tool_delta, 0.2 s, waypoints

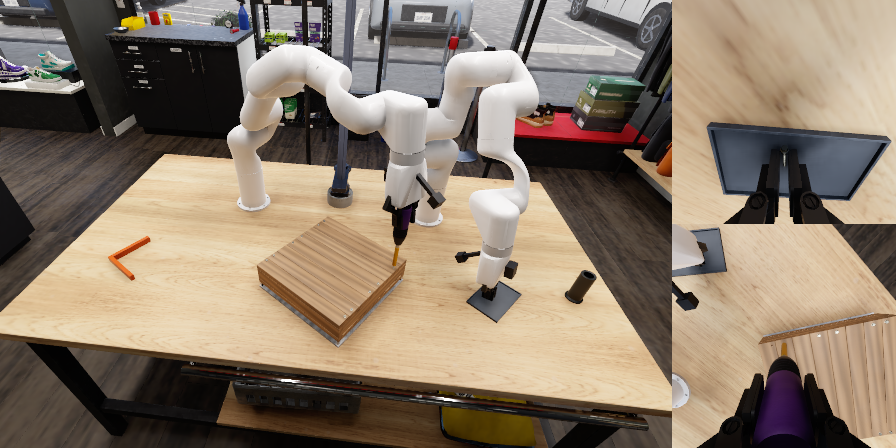R 181 529 694, 8 99 -10, -80 0 -61, 36. L 463 777 674, 13 99 -11, 67 0 74, 8. Camera 807, 2 63 78, 100 -3 0

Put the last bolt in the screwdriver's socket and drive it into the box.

R500500499500500500464 L500500500500500500501
